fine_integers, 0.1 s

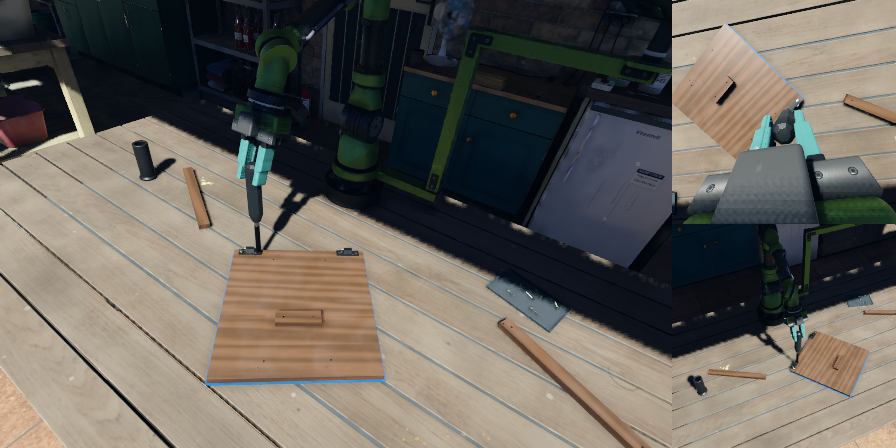R 369 -19 217, 36 1 -93, 3 -100 0, 29. Camera 792 431 593, -67 -40 -62, -57 82 8
36933,-1934,21672,-30838,-417,-5706,2899

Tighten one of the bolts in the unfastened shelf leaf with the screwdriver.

36842,-1975,21174,-30832,-430,-5669,119
